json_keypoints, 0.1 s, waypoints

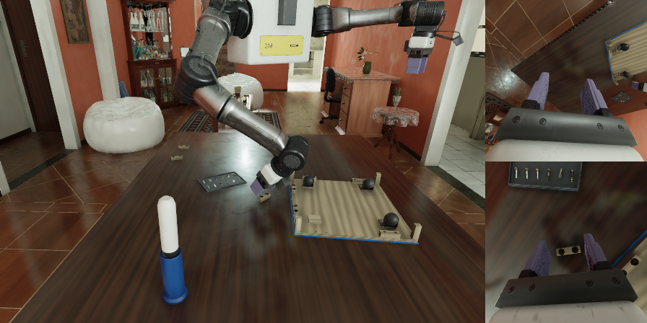R 397 -286 45, -59 -14 -79, -22 98 0, 58. L 453 299 368, 0 -1 -100, 26 -97 0, 55. Base. Camera 1055 -760 466, -79 48 -39, 52 86 1
{"right": {"points": [468.4, -269.4, 140.7, 406.1, -323.8, 45.5, 388.9, -248.1, 45.2]}, "left": {"points": [453.2, 299.4, 487.8, 462.7, 262.4, 368.0, 443.3, 335.1, 367.7]}, "base": [0.0, 0.0, 0.000]}

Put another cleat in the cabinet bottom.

{"right": {"points": [453.0, -273.9, 150.6, 406.9, -323.9, 44.4, 389.6, -248.2, 44.6]}, "left": {"points": [453.3, 299.9, 487.5, 463.1, 262.7, 367.8, 443.3, 335.4, 367.2]}, "base": [0.1, 0.0, 0.000]}
